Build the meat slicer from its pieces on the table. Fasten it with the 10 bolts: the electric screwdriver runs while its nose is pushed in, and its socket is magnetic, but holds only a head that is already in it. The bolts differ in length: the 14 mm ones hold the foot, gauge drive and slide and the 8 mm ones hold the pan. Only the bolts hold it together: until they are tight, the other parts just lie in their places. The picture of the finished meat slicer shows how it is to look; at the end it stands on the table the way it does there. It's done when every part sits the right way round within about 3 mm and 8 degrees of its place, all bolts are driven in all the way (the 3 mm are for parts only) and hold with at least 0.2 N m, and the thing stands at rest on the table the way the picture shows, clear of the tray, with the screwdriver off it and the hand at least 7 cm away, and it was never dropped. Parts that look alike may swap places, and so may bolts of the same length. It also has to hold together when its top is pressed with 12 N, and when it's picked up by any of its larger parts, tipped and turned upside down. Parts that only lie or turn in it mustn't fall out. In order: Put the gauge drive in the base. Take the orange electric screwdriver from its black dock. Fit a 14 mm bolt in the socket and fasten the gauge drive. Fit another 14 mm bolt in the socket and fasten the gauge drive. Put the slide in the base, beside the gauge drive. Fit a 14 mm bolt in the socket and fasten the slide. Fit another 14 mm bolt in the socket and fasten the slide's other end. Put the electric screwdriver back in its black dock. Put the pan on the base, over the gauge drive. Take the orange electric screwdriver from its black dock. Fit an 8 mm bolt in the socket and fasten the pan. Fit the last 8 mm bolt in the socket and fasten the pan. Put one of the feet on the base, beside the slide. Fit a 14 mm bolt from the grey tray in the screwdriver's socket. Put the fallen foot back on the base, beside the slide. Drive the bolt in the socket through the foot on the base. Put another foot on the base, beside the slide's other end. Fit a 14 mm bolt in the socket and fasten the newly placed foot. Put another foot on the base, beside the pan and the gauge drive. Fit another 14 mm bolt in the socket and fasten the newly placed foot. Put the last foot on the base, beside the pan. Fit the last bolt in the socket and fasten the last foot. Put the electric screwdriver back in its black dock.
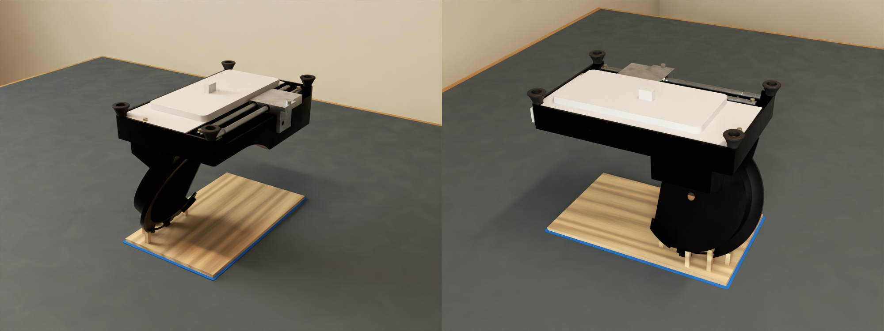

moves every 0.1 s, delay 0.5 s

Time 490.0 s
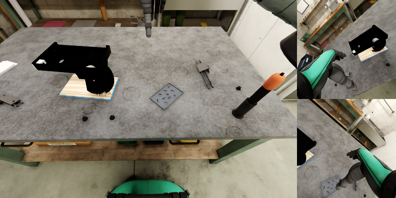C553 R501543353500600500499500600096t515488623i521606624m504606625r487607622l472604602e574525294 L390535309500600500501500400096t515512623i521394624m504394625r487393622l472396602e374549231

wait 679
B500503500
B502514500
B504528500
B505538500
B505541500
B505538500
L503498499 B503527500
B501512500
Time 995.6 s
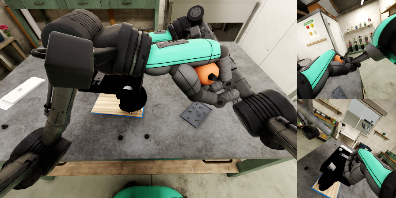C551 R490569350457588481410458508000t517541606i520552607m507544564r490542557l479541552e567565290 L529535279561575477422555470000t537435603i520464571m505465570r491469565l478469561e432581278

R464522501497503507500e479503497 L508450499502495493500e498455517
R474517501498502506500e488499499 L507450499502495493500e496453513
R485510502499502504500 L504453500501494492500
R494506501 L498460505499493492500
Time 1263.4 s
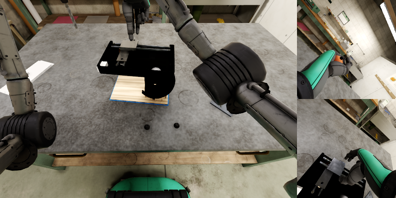C555 R487557362498598481511519598062t515508624i523585626m506585625r490540566l479539560e539543293 L448504378586492551551506414000t536435602i520464571m505465570r491469565l478469560e426575277

hold
hold
Li503492484
hold
hold
Ll500489488
Lt497493496
hold
hold
hold
hold
hold
Li502492484
Lr500489489
Lt498493495
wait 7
Lt497494497
hold
hold
hold
Lr500489490
hold
hold
R500497500 L500497499
R500490500e497491497 L500489498e502491499
R500480499501500500500e493482492 L500479497e503480496
R501473498e490474488 L501472496501500501500e503471494
R501473497e490471487 L501473496e503469492
R500478499e490472488 L501477499e503471493
R500485501e491477489 L500483502e503475494
R500493502499500500500 L500493504498500501500
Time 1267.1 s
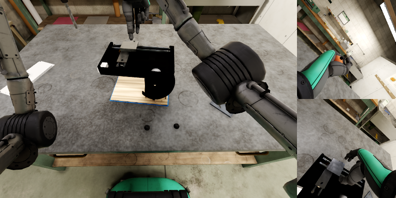C554 R487556363498598481511519598062t515508624i523585626m506585625r490540566l479539560e538544293 L448503378586491551551506414000t537435602i520464571m505465570r491469565l478469560e426576277

R500500501e494496496 L500500502
hold
L500497500500500500500
hold
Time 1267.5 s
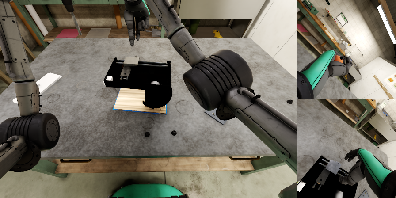C551 R487558369498598481511519598062t515508624i523585626m506585625r490540566l479539560e534545294 L448505383586491551551508415000t537435602i520464571m505465570r491469565l478469560e427577281

Lr500489489
hold
hold
B500493500
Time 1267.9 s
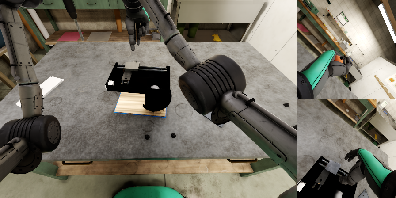C551 R487561370497598480511520597062t515508624i523585626m506585625r490540566l479539560e531544293 L448508385586492551551506414000t537435602i520464571m505465570r491469565l478469560e428576281

B500480500
B500465500
Ll499489489 B500455499
B500450499
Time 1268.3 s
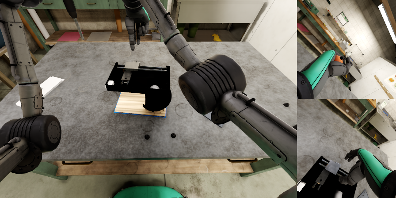C551 R487560370498598480511520597062t515508624i523585626m506585625r490540566l479539560e531544293 L448508385586492551551506414000t537435602i520464571m505465570r491469565l478469560e428576281

Li501492484 B501451500
Lm501490484 B501460500
B500474500
B500489500
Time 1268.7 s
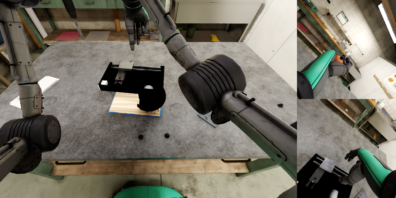C551 R487560370498598480511520597062t515508624i523585626m506585625r490540566l479539560e530544293 L448508385586491551551506414000t537435602i520464571m505465570r491469565l478469560e427576281

Ll500490488
Lt497494496
Li502492484
hold
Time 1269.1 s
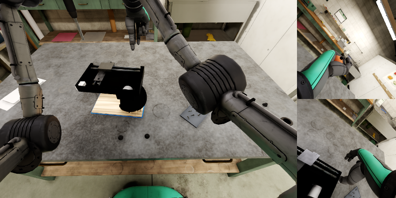C551 R487560370497598480511520597062t515508624i523585626m506585625r490540566l479539560e528544293 L448507385586492551551507414000t536435602i519464571m506465570r491469565l478468561e425576281

hold
hold
R499499499
Lm500490485
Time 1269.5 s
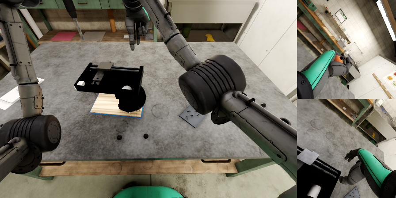C551 R487560370498598480511520597062t515508624i523585626m506585625r490540566l479539560e532544293 L448508385586491551551506414000t536435602i519464571m506465570r491469565l478469560e429576281

hold
Lt498495497r501489489
hold
hold
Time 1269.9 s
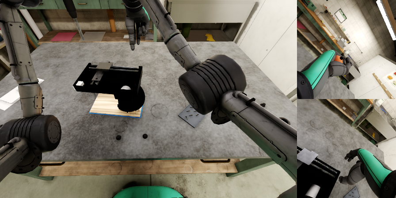C551 R487560370497598481511520597062t515508624i523585626m506585625r490540566l479539560e531544293 L448508385586492551551506414000t536434601i519464571m506465570r491469565l478469560e428576281

hold
Ll499490487
Lr499490489
hold
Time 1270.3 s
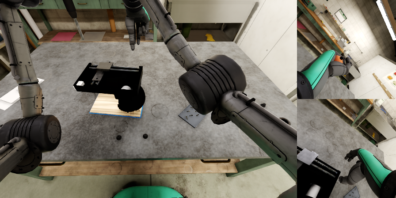C551 R487560370498598480511520597062t515508624i523585626m506585625r490540566l479539560e531544293 L448508385586492551551506414000t536435601i520464571m506465570r491469565l478469560e428576281

Li503492484
hold
hold
Ll500489488
hold
hold
hold
hold
Li502492484
hold
hold
hold
Lt497494497
hold
hold
hold
hold
hold
hold
hold
Lm500490485
Li501492484
hold
hold
hold
hold
hold
hold
hold
Li502492485
hold
Lt498493496
hold
hold
hold
hold
hold
hold
hold
hold
hold
hold
Li503492484
hold
hold
hold
hold
hold
Li502492484r500489490
hold
hold
hold
hold
hold
hold
hold
hold
Lt497494496
hold
hold
hold
Lt497494497
hold
hold
Li501492484
Lr500490489
hold
hold
hold
hold
Li502492484
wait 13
Li503492484
Rt500498500i499503500m500494498 Lr500489490
Rt500491501i496510501m499478488 Ll500489489
Rt500484500i494517499m499462467
Rt501483498i494515497m500468460
Ri496509498m501484468
Rm501496484
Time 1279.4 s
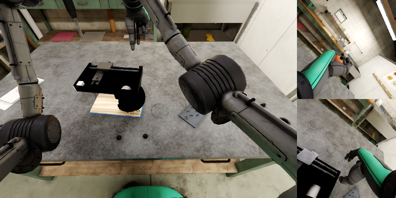C551 R487560370498598481511520597062t515508624i523585626m506585625r490540566l479539560e531544293 L448508385586492551551506414000t537435602i520464571m505465570r491469565l478469560e428576281

Ri499502500m500498493
Rt500499500m500500495 Lt497494497i502492484
Ll499490488
hold
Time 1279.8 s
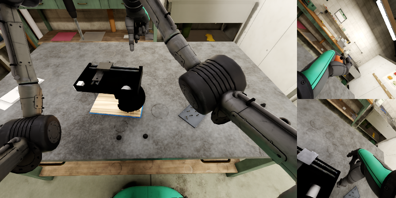C551 R487560370498598481511520597068t515491624i517603624m505545587r490540566l479539560e531544293 L448508385586492551551506414000t537435602i520464571m505465570r491469565l478468561e428576281

Lr500490489
hold
hold
hold
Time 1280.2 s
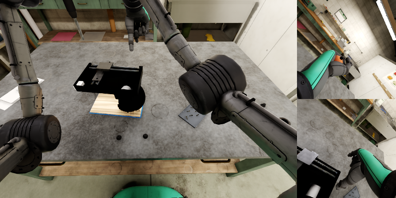C551 R487560370498598481511520597071t515488623i516605624m506543575r490540566l479539560e531544293 L448508385586492551551506414000t537435602i520464571m505465570r491469565l478468561e428576281

hold
Lt497494496
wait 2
Ll500490487
Ri500499500 Lr501489489
R503502498t500505501i500495501 L501500495499500501500
R508506496501500500500i500495501e513512502 L502503488498501502500
R517514494502501500500i499498500e526522503 L503506478497502503500
R526521491502501500500t499507501e539528502 L504509467496503505500
R532528488503501500500e548530500 L505512460495504506500
R534531486503501500500t500506500i500504498e553527497 L505513456495505506500t498494497r499490489
R535532485503501499500i500504498e555521494 L505514455495505507500
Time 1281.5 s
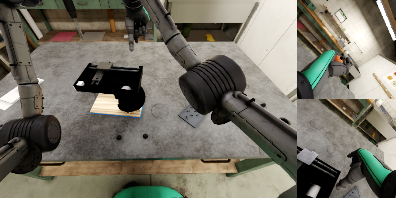C551 R488561370498598481511520597067t515489623i516599626m506544574r490540566l479539560e532545293 L448508384586492551551506414000t536435602i520464571m505465570r492469565l478469560e428576281

R536532485502501499500t500503499i500506498e551519489 L505517455494505507500
R537532485502501500500t500504499i500509498 L507517455494506507500
R537531485503501500500t500506496 L508517455494506507500
R537530485503501500500t500506493 L509516455495507507500
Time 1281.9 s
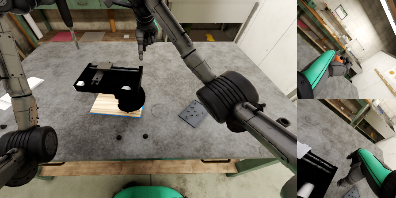C551 R498570367498599485512515598056t515497625i515593627m506544574r490540566l479539560e547556294 L449513372588499548548504412000t536435602i520464571m505465570r492469565l478469560e425582274

R537529486503501500500t500504493 L510516456497509507500
R536530486503501499500t500503494 L513517458500513507500l500489488
R535532486503501499500t500506491 L516518461502518506500r499489489
R535532486503501499500t501506491 L519518463504521506500
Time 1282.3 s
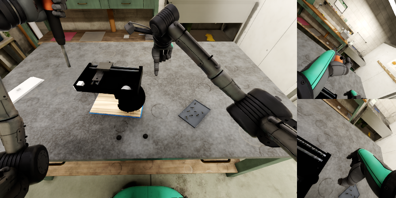C551 R513584360499599490514511598053t515502624i515596627m506544574r490540566l479539560e569566288 L452520352590510542542501409000t537435602i520464571m505465570r491469565l478469560e420589264

R536531486503501500500t501507493 L521518463505523506500i501492484
R536531486503501500500 L522518463506524506500t497493496
R536532486503502499500t500503499 L522519463506524506500e509508485
R535531486503502499500t500506499 L523519464506523506500
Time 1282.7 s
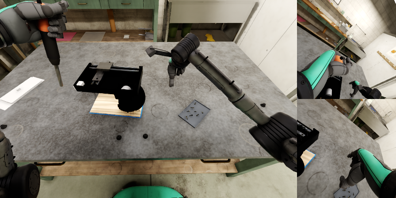C551 R528597354499600495515505599048t515509616i515601625m506544574r490540566l479539560e584575277 L456528333593520531531500405000t537435602i520464571m505465570r491469565l478469560e417594253

R533529487503501500500 L524518464507523506500r500489490
R527523490503501500500 L523518464507523506500
R519516493 L522520465507523506500i502492484
R511509496501500499500 L522525468508521507500
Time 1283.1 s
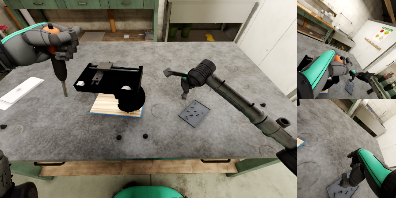C551 R544611348500600500517501599040t516517607i515601625m506544574r490540566l479539560e597579263 L465536316597526502500509400000t537435602i519464571m505465570r490469565l478469560e418598244

L522529472511519507500
Rt500498500i500496501m500500499 L522533476513517507500r501489490
Rt500503499i500486503m500500497r500500497l500500498 L522536479514515508500e506504483
Rt501509497i501475503l500500497 L522538480514513508500
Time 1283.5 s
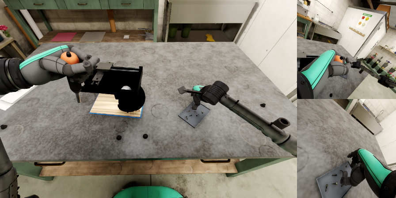C550 R558623343500600504519496598035t516523606i515601625m506544574r490540566l479539560e607578250 L475545300590534474467517407000t536435602i519464571m505465570r490469565l478469560e422601238

Rt501513496i501474501m500500497r500500497 L522538480514513508500
Rt501509497i501482499m500500497r500500497l501500497 L521538481515513509500
Rt500504499m500500497r500500497 L521538481515513508500
Rt500503499i500499498m500500497r500500497l501501498 L521537481515513508500
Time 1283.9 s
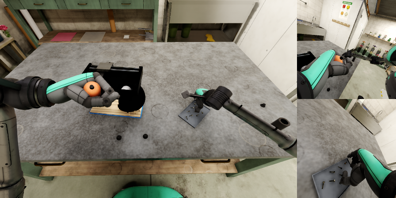C550 R560626342501600505519495598034t516523606i515600626m506544574r490540566l479539560e608577248 L484558286577547456441525424000t537435602i519464571m505465570r491469565l478469560e423602231

Rt501504499i500500497m500500497r500500497l500500498 L522535480515513508500r499490489e499500490
Rt501504499i500499497m500500497l500500498 L522535479515513508500i503493485
Rt501506499i500498497m500500497r500501497l500500498 L521536479515513508500
Rt501508498i501496495m500500497l500501498 L519536480515512507500
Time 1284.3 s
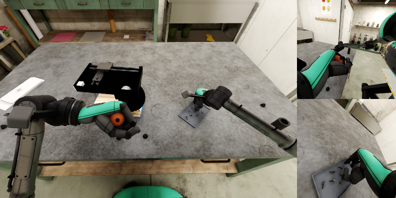C550 R560626342501600505519495598006t517534603i516566628m506544570r490540562l479539556e608577248 L493576278561564453424532443000t537435602i519464571m505465570r492469565l478469560e424603223

Rt501507498i501497494m500501498 L518533482514512507500
Rt501505498i501499494m500501498r500501499l500501499 L516527486512509506500l499490489
Rt500503499i500502496l500501499 L511519491509506504500t497494496e502501497
Rt500503500i500502495r499501499 L506510495505503502500
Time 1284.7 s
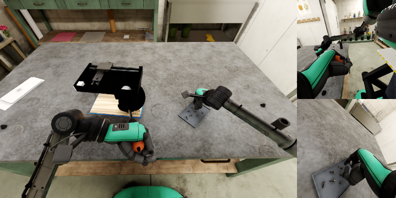C550 R560626342501600505519495598000t518539602i517562625m506544566r490540559l479539553e608577248 L503595268542581459410532470000t537435602i520464571m505465570r491469565l478469560e423602218

Rt498492507i500499492m500499508r500499507l500498506
Rt498489507 L500499500501500500500
Ri501498495 Li502493484
L500499500502500500500
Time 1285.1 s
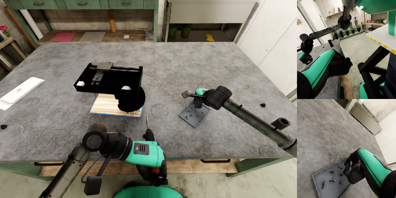C550 R560626342501600505519495598000t519546600i518558619m506545563r490541557l479540551e608577248 L509608261530590467405528490000t537435602i520464571m505465570r491469565l478469560e422602217

Ri500499499m500500502r500500502l501500502
Rm500500502
Rm500500502r500500502
Rm500500502l500500501
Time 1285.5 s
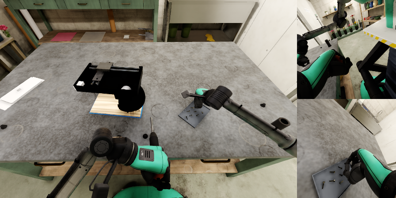C550 R560626342501600505519495598000t518542605i518558610m506544569r490540562l478539556e608577248 L510611260527591469404527494000t537434601i520464571m505465570r491469565l478469560e423602217

Rm500500502
Lt497495497
hold
hold
Ll500490488
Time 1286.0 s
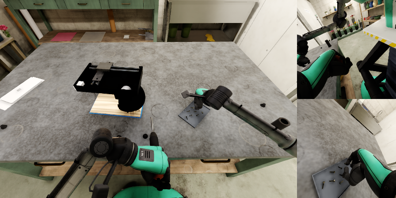C550 R560626342501600505519495598000t517537606i518557608m506543573r490540566l479539559e608577248 L511611260528591470404527494000t537434601i520464571m505465570r491469565l478469560e423602216

hold
hold
hold
Li501492485
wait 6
Li502493484
hold
Lt498496498
R499503500
R497508500500499500500
R496513501500498501500 Ll499490488
R496516501
R497514500500499500500
R498509499
R499504500
R499502500 Lr499489490
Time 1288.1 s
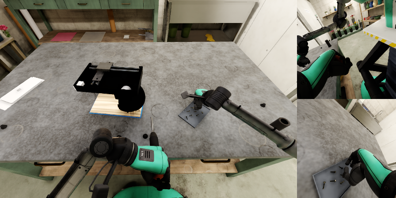C550 R560627343501600505518495598000t517537606i518557608m506543574r490540566l479539559e608578248 L511611260528591470404527494000t536435602i520464571m505465570r491469565l478469560e423602216

hold
Li503493485
hold
Lt498495497
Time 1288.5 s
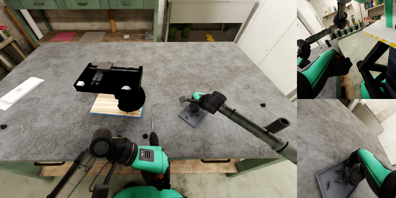C551 R558633343501600505517495599000t517537606i518557608m506543574r490540566l479539559e606580248 L511611260528591470404527494000t536435602i520464571m505465570r491469565l478469560e423602216

Ll500490488
Lr500489490
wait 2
Li502492485
Lr501489490
R500500500
R500501500
R500502500
R500503500t501500500
Lr499490489
Rt500502500i500497500
R500502499t500504500i500495500
hold
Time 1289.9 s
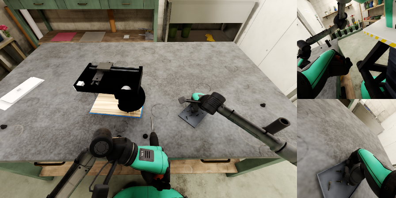C550 R558634343501600505517495598000t517537606i518557608m506543574r490540566l479539559e606580248 L511611260528591470404527494000t537435602i520464571m505465570r492469565l478469560e423602216

Rt500503500i500497500 Lt498494497i501492484
Rt501500500i500499500
Rt501502498i501497498m500500498r500500498l500501498
Rm500500497r500500497l501500497
Rt500503499m500500497l501500497 Lt497494497
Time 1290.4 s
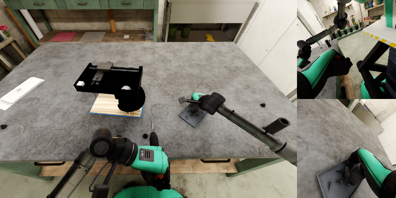C550 R558634343500600505517495598000t517540606i519553608m506543574r490540566l479539559e606580248 L511611260528591470404527494000t537435602i520464571m505465570r491469565l478469560e423602216

R500502499i500497499m500500497r500500497l500500498
Rm500500497r500500497l500500498 Lr499490489
Rm500500497l500500498
Rm500500497r500500497l500501498
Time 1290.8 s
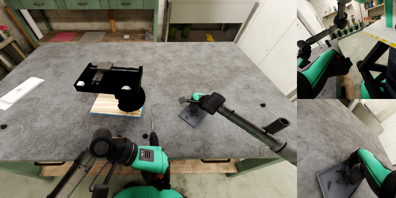C550 R558634343500600505517495598000t518540606i519553607m506543573r490540565l479539559e606580248 L511611260528591470404527494000t537435602i519464571m505465570r491469565l478469560e423602217

Rm500500497l500501498 Li502493485
Rr499501498e485521488
Rm500501498l500501499
Lt497494496
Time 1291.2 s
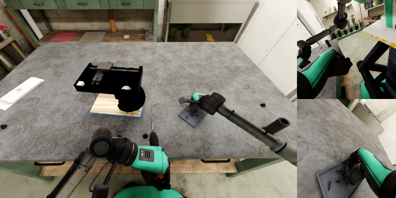C550 R558634343500600505517495598000t517540606i519553607m506544569r491540561l479539555e606580248 L511611260528591470404527494000t536435602i519464571m505465570r491469565l478469560e423602217

Rr500501499
hold
hold
Lr500489490
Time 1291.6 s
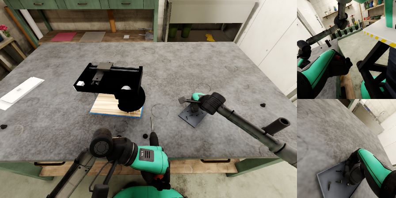C551 R558634343500600505516495598000t517540606i519553607m507544566r490541558l479540553e603583246 L510611260528591470404527494000t536435602i520464571m505465570r490469565l478469560e423602216

hold
Lr501489490
Li503493484
R500501499
R500499499
R496495500499506500500
R491492502499514500500i501496498
R482493504499527501500 Lt498495497r499490489
R474496506498539502500
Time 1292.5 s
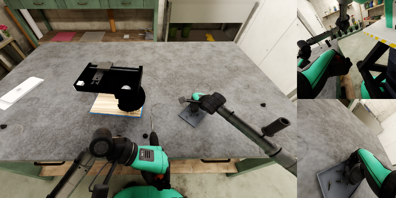C551 R558633343500600505517495598000t517540606i519553607m507545564r490542558l479541552e602585245 L511611260528591470404527494000t536435602i520464571m505465570r491469565l478469560e423602217

R468498508497547502500
R467500509496549502500e428507539
R469501508497545502500 Li502493485
R475502507498536501500
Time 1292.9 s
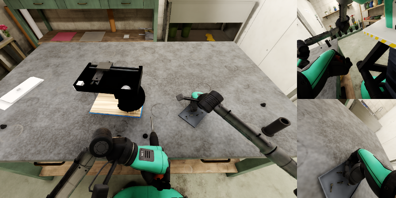C551 R557632343501600504526496596000t517540606i519553608m507545564r490542558l479541552e599587247 L510611260527591470404527494000t536435602i520464571m505465570r492469565l478469560e423602216

R484505503499523500500
R492507501499511500500 Ll500489488
R497507500
R499504501500501500500i500497499
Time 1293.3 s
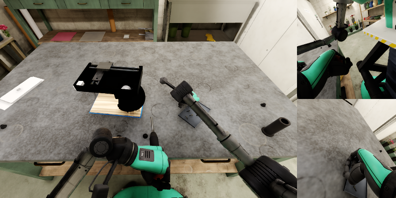C551 R545631346498600500579502561000t517540606i519553608m507545564r490542558l479541552e573595259 L511611260527591470404527494000t537435602i520464571m505465570r491469565l478469560e423602216

R501502500t500501500i500499500
Rt500499500i500501500
Ri500502500
Rt500498500i500503500
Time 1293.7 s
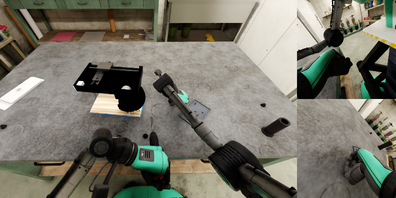C551 R537634348496600499596504528000t517540606i519552608m507545564r490542558l479541552e557592267 L511611260528591470404527494000t537435602i520464571m505465570r491469565l478469560e423602216

R500502500t500498500
Rt500498500i500503501 Li501492484
R501499500
R501497500500499500500i499503502
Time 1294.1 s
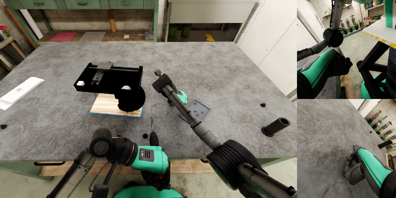C550 R537634348497600499596504527000t517540606i519552608m507545564r490542558l479541552e556592268 L511611260528591470404527494000t537435602i520464571m505465570r491469565l478469560e423602217

R501492500500497500500t500501500i499503502
R500487501500493500500i499501500m500499504r500500502l500499502
R499486501500483500500m500500506r500500504l501498503 Ll499490488
R499489502500471500500t500499500m500499507r500499503l500499505e527502493
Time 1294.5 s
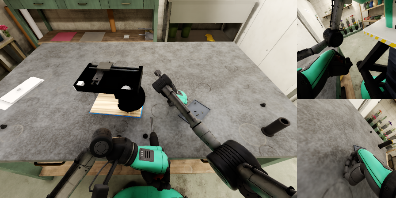C550 R537634348497600499596504527000t517538606i520553606m507545564r490542558l479541552e556592268 L511611260528591470404527494000t537435602i520464571m505465570r491469565l478468560e423602217

R500492502500459500500t500499500m500500505r500500502 Lt497495497
R499494502500452501500m500499503r500500502l500500503
R499496502500448501500m500500502r500500502e546495487
R498496502500447500500r500500502l500500502
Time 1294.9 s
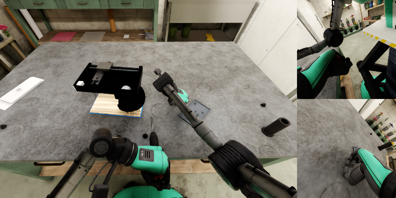C551 R537631348497600499595503532000t517538606i519557608m507544565r490542558l478541553e558592267 L511611260528591470404527494000t537435602i519464571m505465570r491469565l478468560e423602216

R498496502500447501500r500500502 Li502493485
R498496503500447501500r500500502
R499497503500447501500l501500500
R499500502500447501500r500499501
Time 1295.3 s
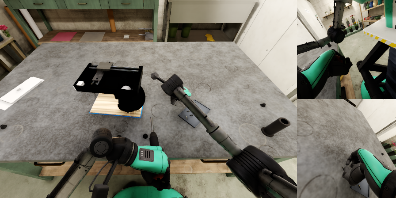C551 R537628349498600497563504577000t517537606i518557608m507543573r490541562l478539558e572593263 L511611260528591470404527494000t536435602i519464571m505465570r491469565l478469560e423602216

R499502503500447502500r500499501 Lr500489490
R500503504500447502500
R500504504500448502500
R499504503500448502500
